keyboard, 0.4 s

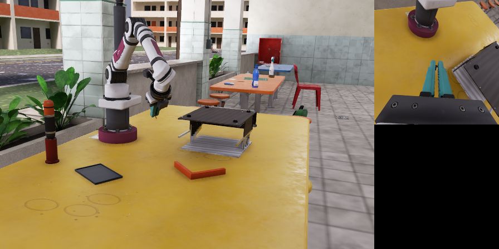R -112 261 1256, -18 66 73, 84 -28 46, 6. Camera 1193, 1 23 97, 100 -3 0

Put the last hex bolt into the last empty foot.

> d47 r21 w42 i10 e9 j8 x6
